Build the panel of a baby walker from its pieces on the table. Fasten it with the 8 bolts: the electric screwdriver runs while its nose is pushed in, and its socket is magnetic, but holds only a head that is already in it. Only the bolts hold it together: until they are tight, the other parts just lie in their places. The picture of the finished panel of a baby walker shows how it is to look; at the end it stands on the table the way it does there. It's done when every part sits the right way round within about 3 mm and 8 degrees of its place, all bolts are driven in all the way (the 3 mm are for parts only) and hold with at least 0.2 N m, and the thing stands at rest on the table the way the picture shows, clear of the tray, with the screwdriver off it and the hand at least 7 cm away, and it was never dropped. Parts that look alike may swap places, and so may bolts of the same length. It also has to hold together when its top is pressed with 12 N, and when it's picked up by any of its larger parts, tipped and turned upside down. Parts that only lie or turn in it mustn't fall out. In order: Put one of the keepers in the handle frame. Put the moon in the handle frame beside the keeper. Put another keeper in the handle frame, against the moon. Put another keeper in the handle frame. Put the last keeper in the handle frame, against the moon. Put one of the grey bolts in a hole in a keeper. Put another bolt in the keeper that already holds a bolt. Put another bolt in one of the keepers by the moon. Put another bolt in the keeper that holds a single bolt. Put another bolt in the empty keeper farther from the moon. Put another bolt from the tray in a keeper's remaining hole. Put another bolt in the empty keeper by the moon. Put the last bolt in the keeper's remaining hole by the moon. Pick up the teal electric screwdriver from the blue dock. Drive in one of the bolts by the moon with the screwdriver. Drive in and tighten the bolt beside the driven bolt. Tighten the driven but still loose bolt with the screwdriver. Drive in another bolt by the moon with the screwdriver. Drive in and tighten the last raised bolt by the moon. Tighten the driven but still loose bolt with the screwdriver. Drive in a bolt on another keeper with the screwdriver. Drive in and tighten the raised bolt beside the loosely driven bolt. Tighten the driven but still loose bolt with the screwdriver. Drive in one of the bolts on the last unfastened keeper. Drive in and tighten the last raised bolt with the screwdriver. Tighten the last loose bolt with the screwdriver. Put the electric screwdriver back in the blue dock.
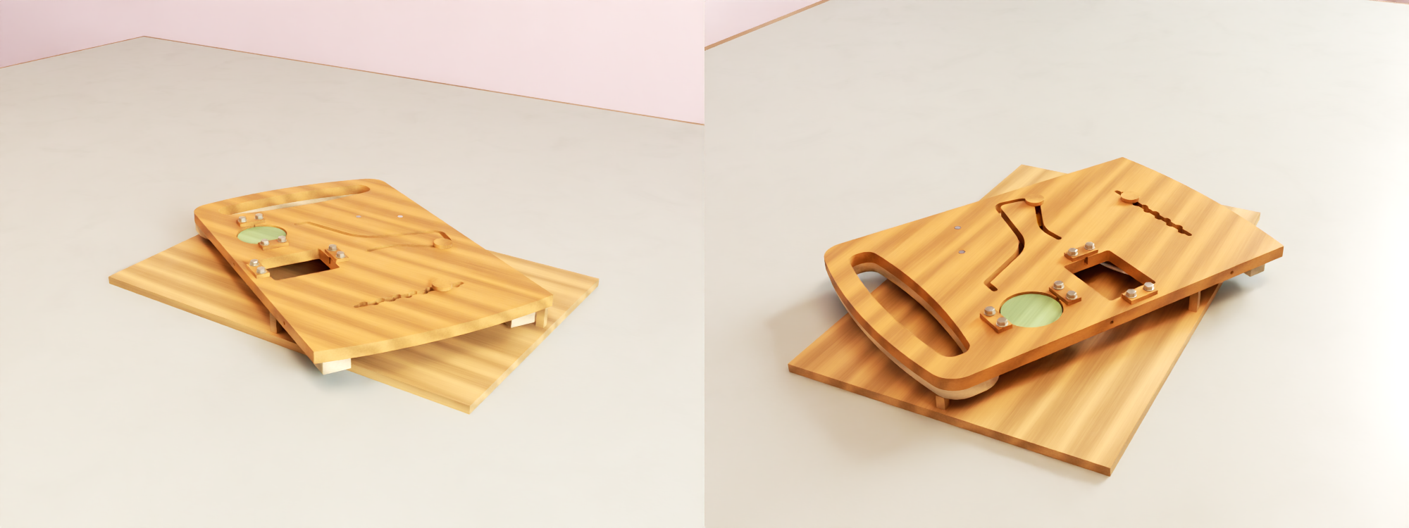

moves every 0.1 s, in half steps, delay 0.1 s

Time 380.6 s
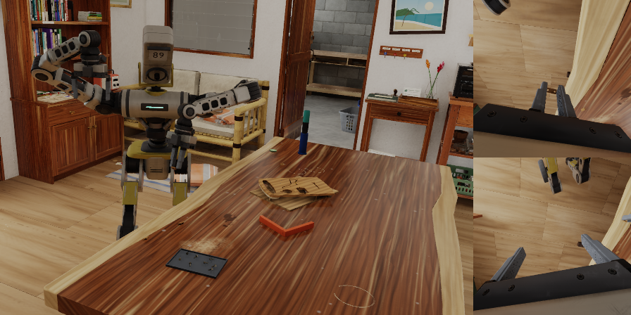C518 R366579654499600499600501500110e311557683 L449636636485596475585500448020e517568690

R522500490500494500500e517500479 L526500510500494500500 B500500472
R523500488500494500500 L528500509500492500500 B500500481
R525502487500492500500 L530500509500492500500 B500500490
R526500489500492500500 L531500510500492500500 B504500499
R527500486500492500500e521500478 L531500510500492500500 B514500508
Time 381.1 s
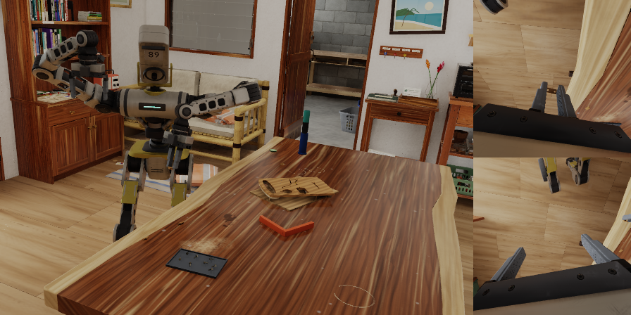C518 R365579654499600499600501499110e310556688 L448636636484596475585500447020e517569685

R526500484500492500500 L530502509502492499500 B527500516
R524502485501492502500 L529504507502492499500 B541501524
R523502488500492500500 L526502510500492500500e516498521 B552501530
R522502490500492500500 L522500510500494500500 B558502534
R514500492 L516500506500496500500 B560502536
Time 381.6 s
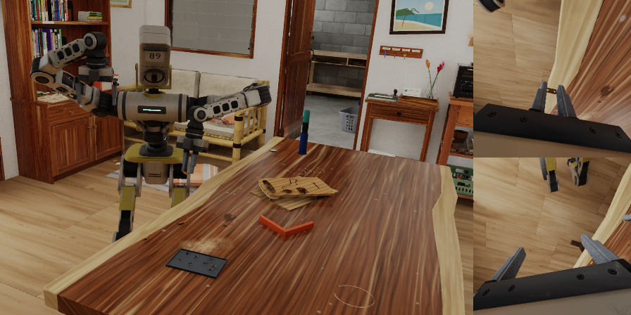C518 R381578629499600499599501515110e320556660 L465636623489595473592500461020e527570682

R509500496500498500500 L511500504 B559502535
L503500503500498500500 B554502532
R496500502 L496500500502500499500 B545501527
R492498506500504500500 L489498496500502500500 B533501520
R484498507500506500500 L485498491500506500500 B519500512
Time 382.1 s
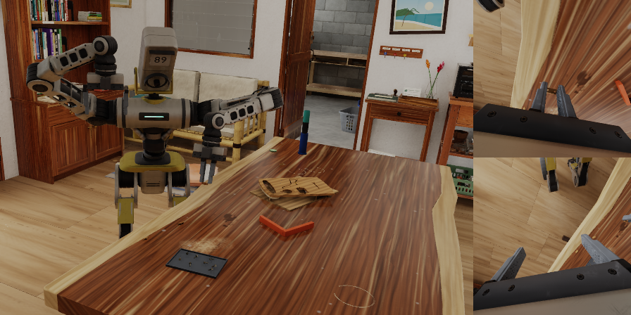C518 R398579597499600499596501528110e336555619 L483636603492596472596500473020e537570669

R479498507498506501500 L482498488500506500500 B506500505
R479498507497504499500 L481498491498506501500 B500500507
R493498505 L492498497497502499500 B500500516
R514500498500498500500 L511502506500496500500 B503500528
R526502495501494502500 L524502516501492502500 B505500537
